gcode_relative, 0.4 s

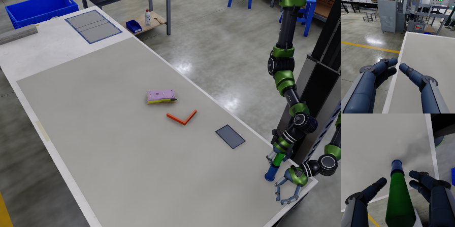R 386 130 911, -3 2 -100, -96 26 4, 48, tips 0 -33 146, 12 32 146, -12 32 147. L 538 268 921, 90 17 -40, 18 -98 -3, 4, tips 0 11 145, 12 -10 146, -12 -10 146. Base. Camera 1219 425 1995, -41 -55 -73, -80 60 0

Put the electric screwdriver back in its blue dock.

T1 G91 G1 X0.9 Y0.4 Z62.5 A0.0 B0.0 C0.0 S48.2
T2 G91 G1 X0.0 Y0.0 Z0.0 A0.0 B0.0 C0.0 S3.8
